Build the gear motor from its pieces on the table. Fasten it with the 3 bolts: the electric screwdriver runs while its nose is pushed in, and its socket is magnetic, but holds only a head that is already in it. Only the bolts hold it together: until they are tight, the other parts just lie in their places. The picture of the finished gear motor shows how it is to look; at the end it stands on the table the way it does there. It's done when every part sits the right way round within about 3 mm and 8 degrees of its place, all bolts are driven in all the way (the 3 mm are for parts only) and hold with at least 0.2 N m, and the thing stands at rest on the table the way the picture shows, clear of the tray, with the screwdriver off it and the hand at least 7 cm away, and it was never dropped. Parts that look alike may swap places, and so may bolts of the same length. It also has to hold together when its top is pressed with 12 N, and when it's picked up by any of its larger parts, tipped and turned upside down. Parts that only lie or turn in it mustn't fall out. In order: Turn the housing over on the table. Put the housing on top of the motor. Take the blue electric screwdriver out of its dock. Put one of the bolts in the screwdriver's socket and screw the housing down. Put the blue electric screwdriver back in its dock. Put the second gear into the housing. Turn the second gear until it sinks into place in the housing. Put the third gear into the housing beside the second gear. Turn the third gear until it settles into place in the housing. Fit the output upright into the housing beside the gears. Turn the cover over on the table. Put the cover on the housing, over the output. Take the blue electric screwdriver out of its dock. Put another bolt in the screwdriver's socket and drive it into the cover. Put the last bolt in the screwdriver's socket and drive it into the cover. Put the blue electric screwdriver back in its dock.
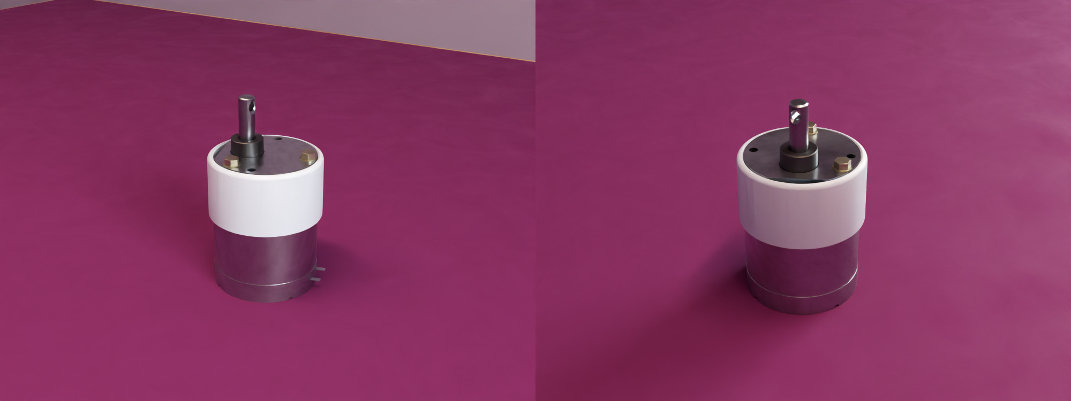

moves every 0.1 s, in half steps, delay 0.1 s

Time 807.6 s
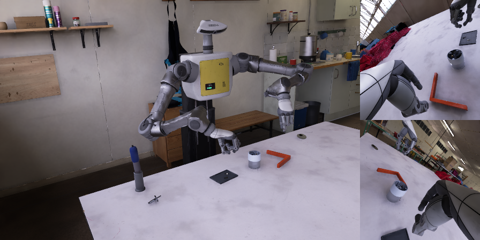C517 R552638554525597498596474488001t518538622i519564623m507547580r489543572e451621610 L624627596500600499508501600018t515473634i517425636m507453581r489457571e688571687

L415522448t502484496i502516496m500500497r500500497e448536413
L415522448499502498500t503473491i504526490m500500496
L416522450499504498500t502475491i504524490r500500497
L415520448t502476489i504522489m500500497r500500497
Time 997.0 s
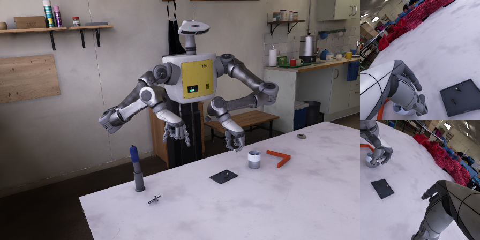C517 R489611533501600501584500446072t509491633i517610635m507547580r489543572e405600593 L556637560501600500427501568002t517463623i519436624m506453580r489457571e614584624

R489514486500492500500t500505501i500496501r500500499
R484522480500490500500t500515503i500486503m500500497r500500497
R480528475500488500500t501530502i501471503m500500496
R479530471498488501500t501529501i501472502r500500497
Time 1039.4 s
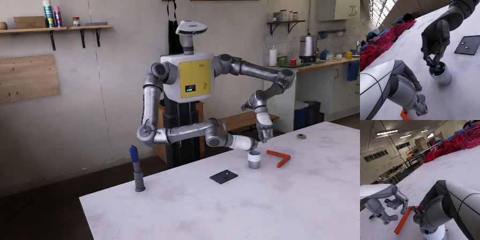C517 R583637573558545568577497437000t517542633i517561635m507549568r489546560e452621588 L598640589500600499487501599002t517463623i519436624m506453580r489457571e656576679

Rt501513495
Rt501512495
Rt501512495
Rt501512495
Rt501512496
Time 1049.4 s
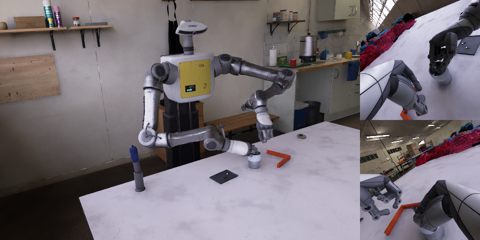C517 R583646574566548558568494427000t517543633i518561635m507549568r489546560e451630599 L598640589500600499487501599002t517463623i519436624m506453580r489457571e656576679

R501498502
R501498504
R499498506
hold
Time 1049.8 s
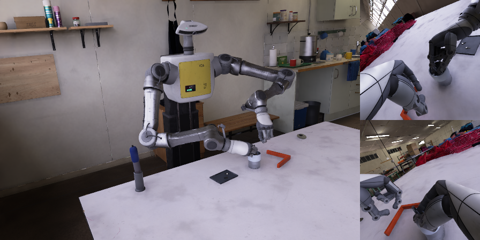C517 R583646574566548558568494427000t517542633i518561635m507549568r489546560e451630599 L598640589500600499487501599002t517463623i519436624m506453580r489457571e656576679

R497498503
hold
R496498501
R497498500
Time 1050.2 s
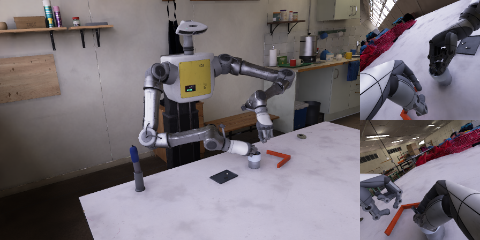C517 R583646574566548558568494427000t517542633i518561635m507549568r489546560e451630599 L598640589500600499487501599002t517463623i519436624m506453580r489457571e656576679

hold
R500500500t503513495
hold
R501498502
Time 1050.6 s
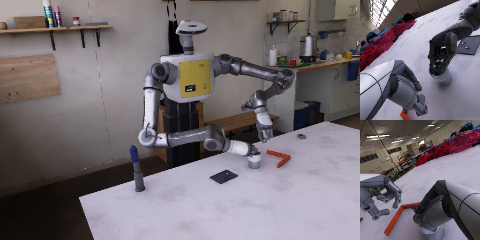C517 R583646574566548558568494427000t517542633i518561635m507549568r489546560e451630599 L598640589500600499487501599002t517463623i519436624m506453580r489457571e656576679

R500498503
R497498503
R497500503
hold
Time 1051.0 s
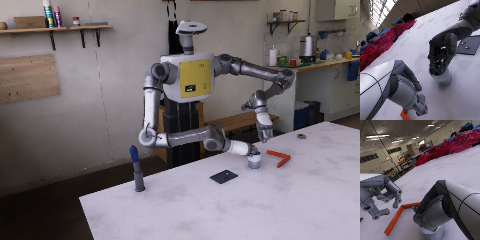C517 R583646574566548558568494427000t517543633i518561635m507549568r489546560e451630599 L598640589500600499487501599002t517463623i519436624m506453580r489457571e656576679

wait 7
Rt503512495
Rt503512495
Rt503512495
Rt503512496
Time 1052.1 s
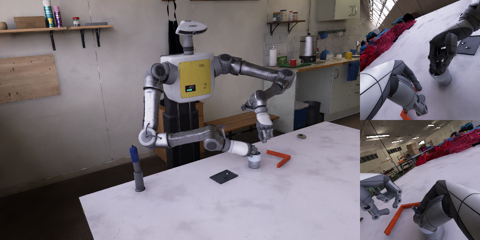C517 R583646574566548558568494427000t517543633i518561635m507549568r489546560e451630599 L598640589500600499487501599002t517463623i519436624m506453580r489457571e656576679

Rt503512496
Rt503512496
Rt504513496
Rt504513495
Rt504513495
Rt504512495
Rt504512495
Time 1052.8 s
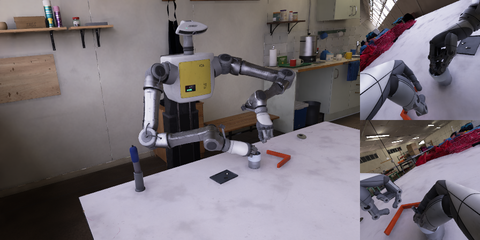C517 R583646574566548558568494427000t517543633i518561635m507549568r489546560e451630599 L598640589500600499487501599002t517463623i519436624m506453580r489457571e656576679

Rt504512495
Rt504512496
Rt504512496
Rt504512496
Rt504512496
Rt504512495
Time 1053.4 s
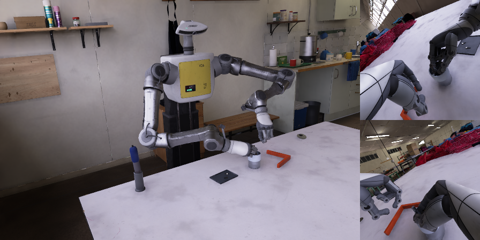C517 R583646574566548558568494427000t517542633i518561635m507549568r489546560e451630599 L598640589500600499487501599002t517463623i519436624m506453580r489457571e656576679

Rt504513495
Rt504512495
Rt504512496
Rt504512496
Rt504512496
Rt504512496
Rt504512495
Rt504512495
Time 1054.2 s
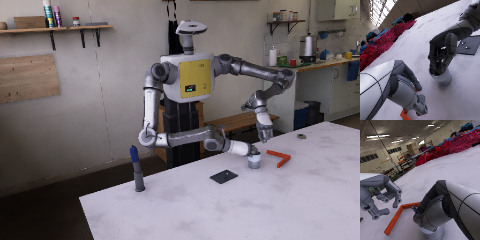C517 R583646574566548558568494427000t517543633i518561635m507549568r489546560e451630599 L598640589500600499487501599002t517463623i519436624m506453580r489457571e656576679

Rt504512495
Rt504512496
Rt504512496
Rt504512496
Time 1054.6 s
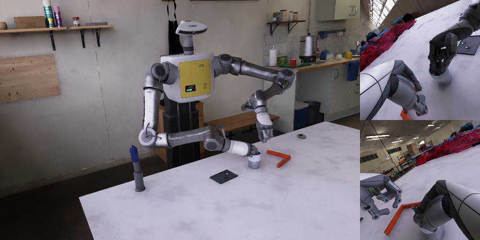C517 R583646574566548558568494427000t517543633i518561635m507549568r489546560e451630599 L598640589500600499487501599002t517463623i519436624m506453580r489457571e656576679

Rt504512496
Rt504512496
Rt504512495
Rt504512495
Rt504512495
Rt504512496
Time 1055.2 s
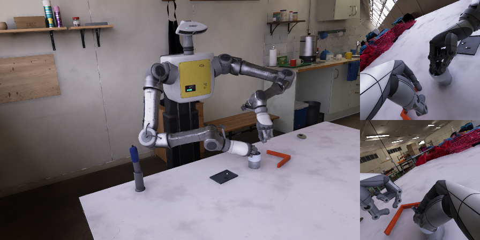C517 R583646574566548558568494427000t517543632i518561635m507549568r489546560e451630599 L598640589500600499487501599002t517463623i519436624m506453580r489457571e656576679

Rt504512496
Rt504512496
Rt504512496
Rt504512496
Rt504512496
Rt504512495
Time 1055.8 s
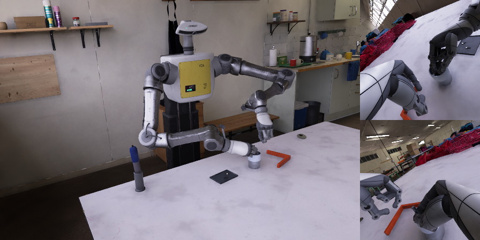C517 R583646574566548558568494427000t517542633i518561635m507549568r489546560e451630599 L598640589500600499487501599002t517463623i519436624m506453580r489457571e656576679

Rt505512495
Rt505512495
Rt504512496
R498498501502500499500t504512496
R497500500507500497500t505512496
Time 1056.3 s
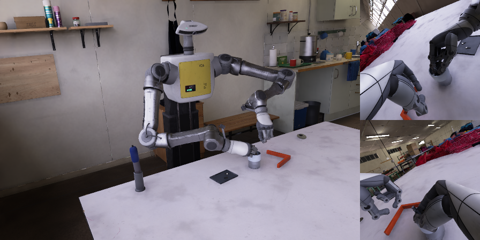C517 R583646574566548558568494427000t517543632i518561635m507549568r489546560e451630599 L598640589500600499487501599002t517463623i519436624m506453580r489457571e656576679

R496500495512498496500t505512496
R496500495513498494500t505512496e495484478
R497500497511498494500t505512496
R499502498507494497500t505512495
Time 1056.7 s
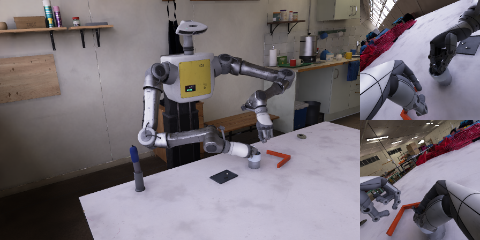C517 R583646574567542562569497427000t517542633i518561635m507549568r489546560e450629597 L598640589500600499487501599002t517463623i519436624m506453580r489457571e656576679

R497500497504490499500t505512495
R497498500504502499500t505512495e497494493
R495500504503518497500t505512496
R495500504503512497500t505512496
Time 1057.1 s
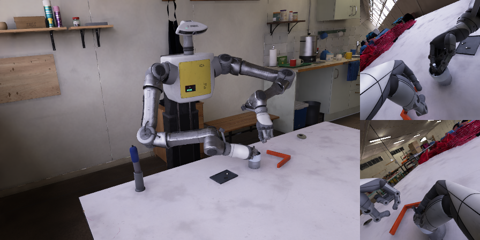C517 R583647573566538565570499429000t517542632i518561635m507549568r489546560e450626594 L598640589500600499487501599002t517463623i519436624m506453580r489457571e656576679

R498498501503494497500t505512496e500476472
Rt505512496
R499500498502498499500t505512496
Rt505513496
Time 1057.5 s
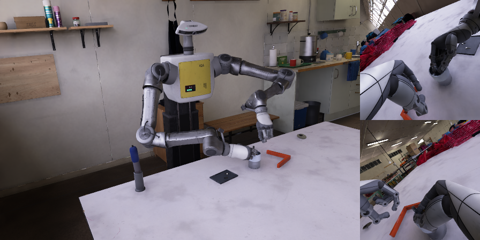C517 R583647573568535565569500428000t517542633i518561635m507549568r489546560e449625593 L598640589500600499487501599002t517463623i519436624m506453580r489457571e656576679

Rt505513495
Rt505513495
Rt505512495
Rt505512495
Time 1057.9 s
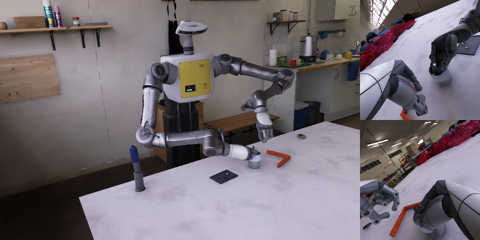C517 R582647573568535564569500427000t517543633i518561635m507549568r489546560e449626594 L598640589500600499487501599002t517463623i519436624m506453580r489457571e656576679

Rt505512496
Rt503508498i501491497
Rt500501500i500499500
Rt500499500i500501500
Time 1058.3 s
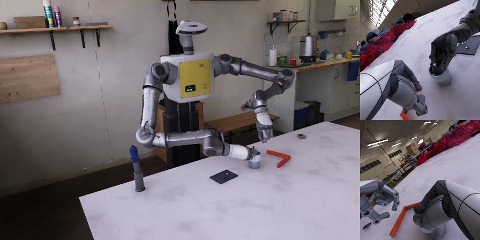C517 R582647573568535564569500427000t517542633i518561635m507549568r489546560e449626594 L598640589500600499487501599002t517463623i519436624m506453580r489457571e656576679

hold
Ri500500499
Rt500499500i500501500
Rt499496500i499504500
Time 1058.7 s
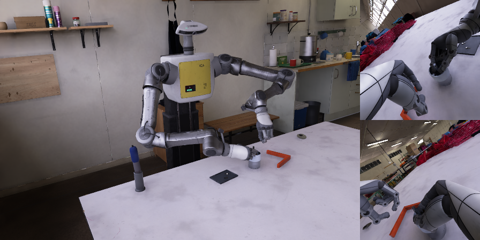C517 R582647573568535564569500427000t517541633i518563635m507549568r489546560e449626594 L598640589500600499487501599002t517463623i519436624m506453580r489457571e656576679

Rt499495500i499504500
Rt499495500i500503500
Rt499494500i500501500
R496498501
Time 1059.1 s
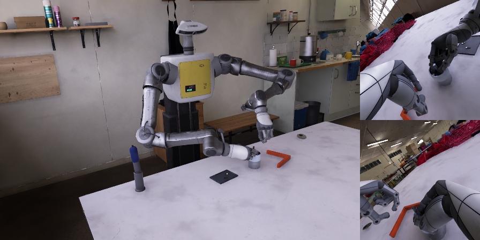C517 R583647573568535564569500427002t517540632i517567635m507549568r489546560e449626594 L598640589500600499487501599002t517463623i519436624m506453580r489457571e656576679

R493494498t499494501
R489488493
R483482488t499495502
R480478485t500499501m500500502r500499502
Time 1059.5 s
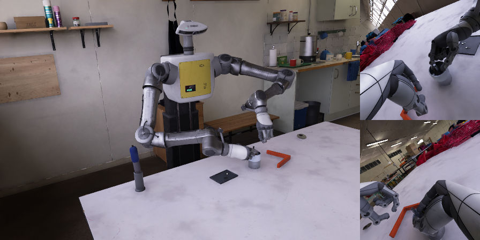C517 R581645572568535564569500427007t516534633i517567635m507549568r489546560e448625593 L598640589500600499487501599002t517463623i519436624m506453580r489457571e656576679

R483482488t500500501i500501500m500501504r500499505
R489488493i499501500m500500505r500499507
R496494498t500499501i499501500m500498508r500499506
Rm500499505r500499506
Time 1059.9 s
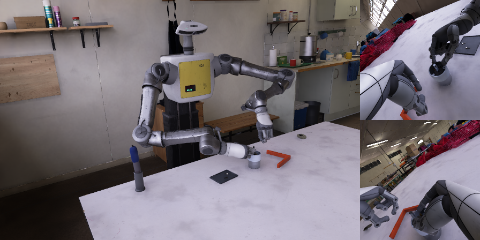C517 R578643569568535564569500427008t516534634i517568635m507549572r489545566e445623591 L598640589500600499487501599002t517463623i519436624m506453580r489457571e656576679

R498498501m500501504r500499504
Rm500500502r500499503
Rm500500502
Rm500500502
Rm500500502
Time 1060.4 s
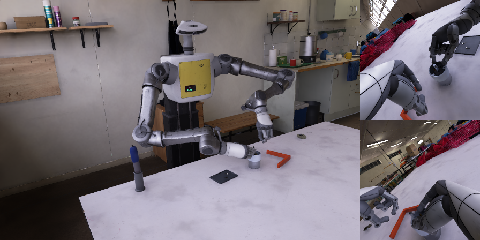C517 R578643569568535564569500427009t516533634i516568635m507548578r489543571e445623591 L598640589500600499487501599002t517463623i519436624m506453580r489457571e656576679

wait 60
L500498503
L508498509
L519496518t500501500i500499500
L539496530
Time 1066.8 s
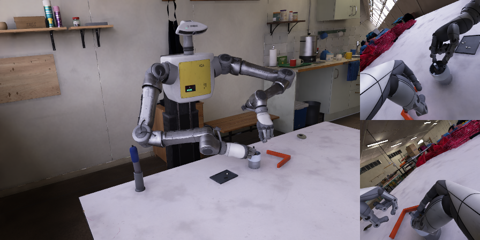C517 R578643569568535564569500427009t516533634i516568635m507547580r489543571e445623591 L599640590500600499487501599002t517463623i519436624m506453580r489457571e657576680

L559496542
L577498554t499503500i499497500e525462580
L584498560t500501500i500499500
L588498565t499504500i499496500
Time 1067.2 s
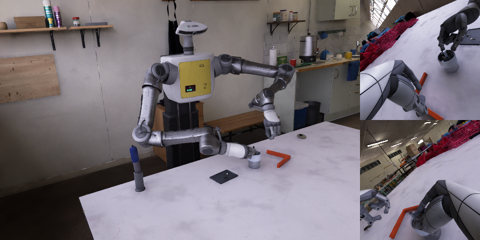C517 R578643569568535564569500427009t516533634i516568635m507547580r489543571e445623591 L612639599500600499488501599005t517465623i519434624m506453580r489457571e661570692

L589496567t500501500i500499500
L588498565t499504500i499496500e506446585
L584498563t500501500i500500499
L578498558t500503500i500498500
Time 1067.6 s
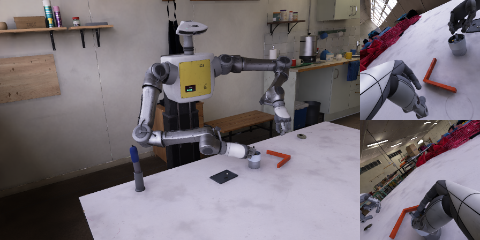C517 R578642569568535564569500427009t516533634i516568635m507547580r489543571e445623591 L631639612500600499488501599009t517467623i518431624m506453580r489457571e663560711

L565498553i500499500
L547496539499500498500
L530496525
L512496511
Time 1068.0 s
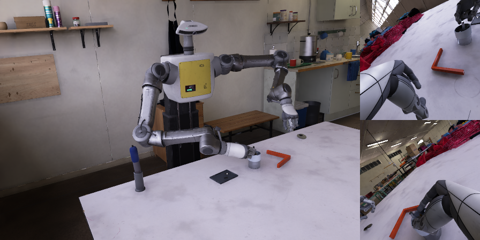C517 R578643570568535564569500427009t516533634i516568635m507547580r489543571e445623591 L643639622500600498488502599012t516469623i518430624m506453580r489457571e662552724

hold
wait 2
L498498501
hold
L499498498
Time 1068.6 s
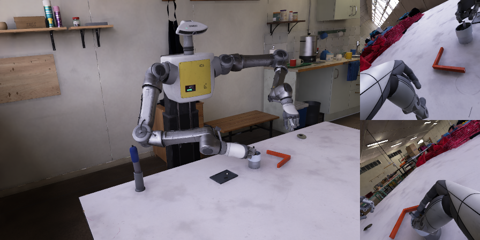C517 R578643569568535564569500427009t516533634i516568635m507547580r489543571e445623591 L645639623501600499488501599012t516469623i518430624m506453580r489457571e662551725

L499496493499502498500
L502494483499504496500
L506492472497504493500e503526485
Re501496494 L510490464497504490500e502542486
